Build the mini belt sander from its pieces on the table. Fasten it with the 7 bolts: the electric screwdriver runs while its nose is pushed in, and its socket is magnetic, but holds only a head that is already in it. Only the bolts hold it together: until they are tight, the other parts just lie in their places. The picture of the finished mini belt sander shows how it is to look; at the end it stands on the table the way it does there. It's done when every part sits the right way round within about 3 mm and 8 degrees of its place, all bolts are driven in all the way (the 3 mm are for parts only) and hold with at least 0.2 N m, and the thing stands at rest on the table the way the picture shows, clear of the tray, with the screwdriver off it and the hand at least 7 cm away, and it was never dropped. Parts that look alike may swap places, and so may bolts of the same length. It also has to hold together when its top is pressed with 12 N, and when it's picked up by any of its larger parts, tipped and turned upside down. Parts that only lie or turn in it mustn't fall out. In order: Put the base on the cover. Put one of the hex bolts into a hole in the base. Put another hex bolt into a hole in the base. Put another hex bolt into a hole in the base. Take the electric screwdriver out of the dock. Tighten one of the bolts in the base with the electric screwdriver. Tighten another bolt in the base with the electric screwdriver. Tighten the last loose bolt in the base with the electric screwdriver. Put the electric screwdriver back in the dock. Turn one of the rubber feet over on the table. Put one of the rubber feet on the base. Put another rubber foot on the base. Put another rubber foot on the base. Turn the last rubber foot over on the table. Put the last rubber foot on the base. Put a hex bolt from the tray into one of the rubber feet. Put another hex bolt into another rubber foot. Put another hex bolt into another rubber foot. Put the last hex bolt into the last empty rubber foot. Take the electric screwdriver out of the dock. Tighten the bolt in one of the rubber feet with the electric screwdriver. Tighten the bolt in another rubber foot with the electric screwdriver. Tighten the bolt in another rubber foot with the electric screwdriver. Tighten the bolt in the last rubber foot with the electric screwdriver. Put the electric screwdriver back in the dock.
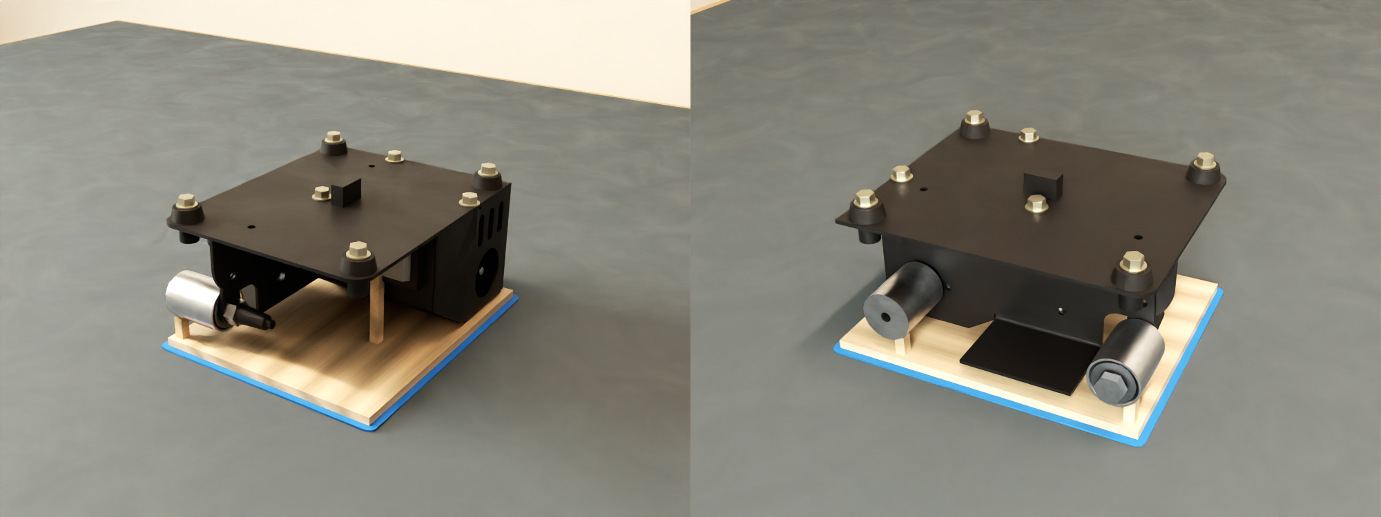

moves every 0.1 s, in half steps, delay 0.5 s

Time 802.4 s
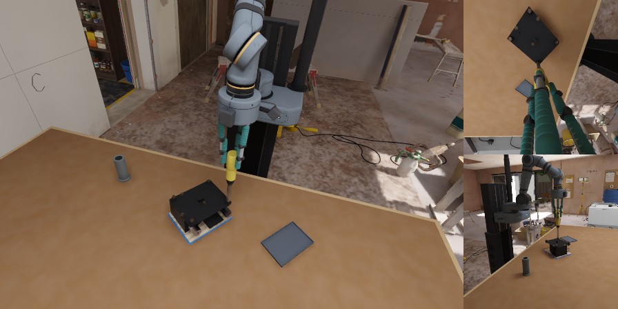C539 R514611382500600499444501583034e519510434

hold
hold
hold
hold
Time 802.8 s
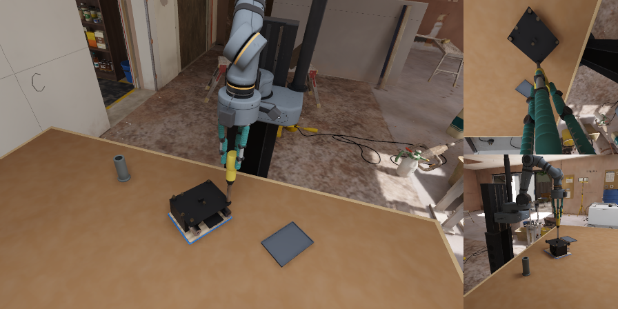C539 R514612382500600499444501583034e519510434

hold
hold
hold
hold
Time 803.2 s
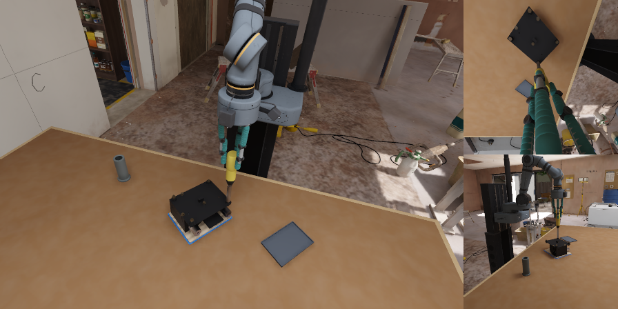C539 R514612382499600499444501583034e519510434

hold
hold
hold
hold
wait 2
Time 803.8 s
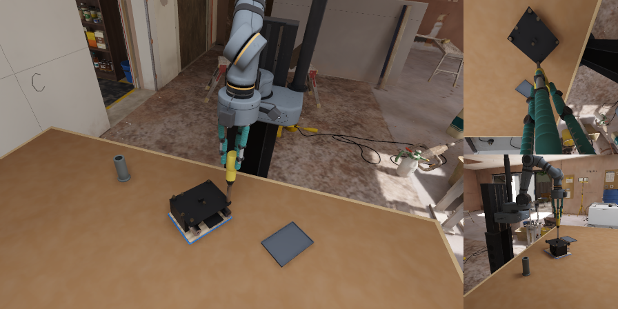C539 R514612382500600499444501583034e519510434

hold
hold
hold
hold
hold
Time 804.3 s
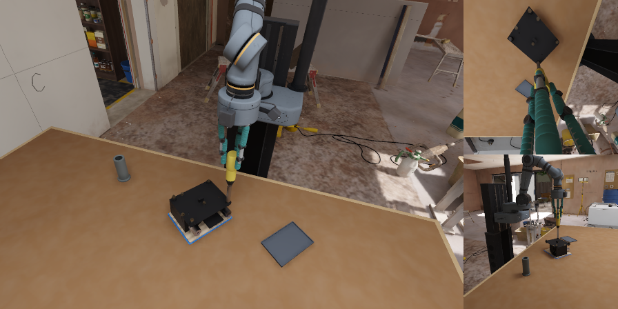C539 R514612382500600499444501583034e519510434

hold
hold
hold
hold
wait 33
